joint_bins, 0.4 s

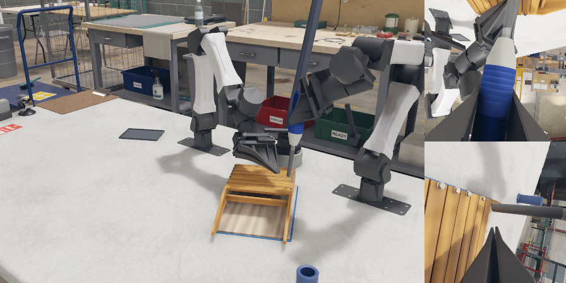R joints 64 2 134 -15 100 86, 248 114 106, 53 68 -50, 16 50 85, 3. L joints 7 -37 117 66 31 -57, 225 151 244, 18 -89 -43, 98 15 9, 37. Camera 1151 657 618, -71 -59 -38, -64 77 -2

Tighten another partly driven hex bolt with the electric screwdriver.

132 122 134 128 131 129 8 133 126 130 130 128 128 92
